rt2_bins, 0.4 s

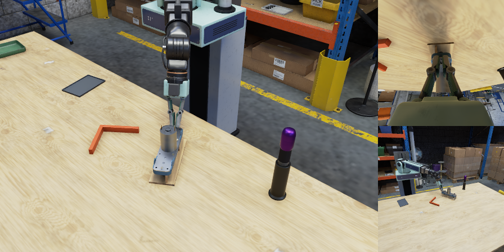R 489 412 68, 29 22 -93, -55 83 2, 6. Base. Camera 1174 1113 753, -59 -56 -58, -68 73 0

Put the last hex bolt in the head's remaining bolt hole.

0 126 126 128 128 128 128 255 128 128 128
